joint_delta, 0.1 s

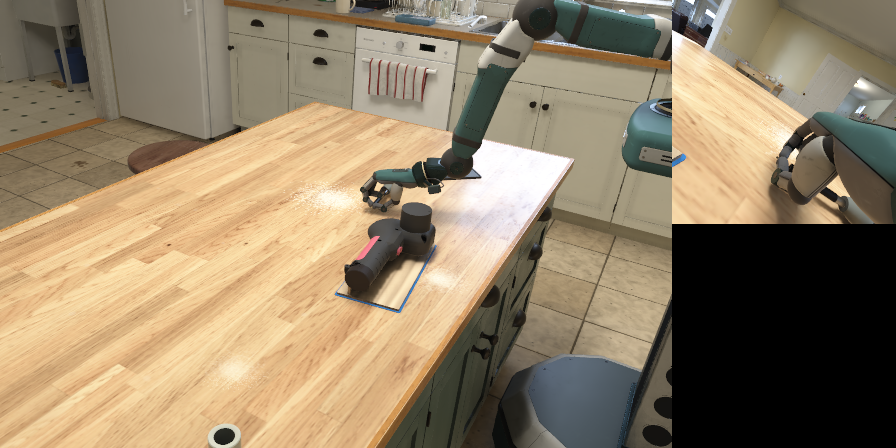R joints -20 73 94 -49 13, 656 244 12, 36 28 -89, 90 14 40, 0, tips 18 39 106, 19 52 108, 6 45 62. Torso joints 698. Base. Camera 78 1395 653, 45 -76 -47, -85 -52 4

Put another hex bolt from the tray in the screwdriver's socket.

R501500501499499500t500503499i501495496m500500500
